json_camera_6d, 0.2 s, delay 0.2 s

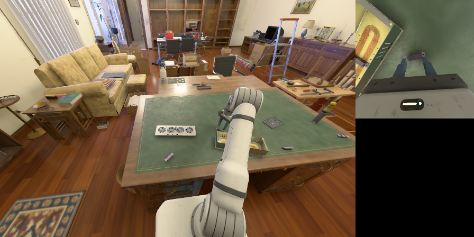R 346 62 930, -15 81 56, -52 -55 66, 44. Base. Camera 709, 0 -75 -66
{"arm": {"position": [0.346, 0.062, 0.930], "rotation": [-0.843, 0.190, -0.502, -0.515, -0.551, 0.656], "gripper": 0.044}, "base": [0.000, 0.000, 0.000]}

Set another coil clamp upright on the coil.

{"arm": {"position": [0.344, 0.063, 0.928], "rotation": [-0.995, -0.061, -0.084, -0.030, -0.608, 0.794], "gripper": 0.044}, "base": [0.000, 0.000, 0.000]}
